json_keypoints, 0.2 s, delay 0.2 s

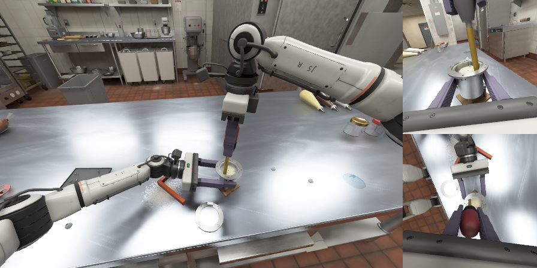R 483 -80 205, -3 3 -100, 95 -31 -4, 36. L 497 -102 58, 0 -98 -18, -100 0 -1, 66. Base. Head 0 37. Camera 157 0 500, 79 0 -61, 0 -100 0
{"right": {"points": [487.1, -83.3, 324.7, 456.5, -71.5, 205.9, 509.4, -88.6, 203.7]}, "left": {"points": [497.6, 16.3, 79.3, 454.4, -101.6, 57.3, 540.3, -101.9, 58.1]}, "base": [0.0, 0.0, 0.000], "head": [0.000, 0.653]}

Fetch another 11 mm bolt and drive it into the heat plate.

{"right": {"points": [486.7, -83.4, 318.7, 460.8, -72.7, 199.8, 504.2, -86.8, 197.9]}, "left": {"points": [497.5, 17.1, 79.9, 459.6, -100.9, 58.7, 535.0, -101.1, 58.8]}, "base": [0.1, 0.0, 0.000]}
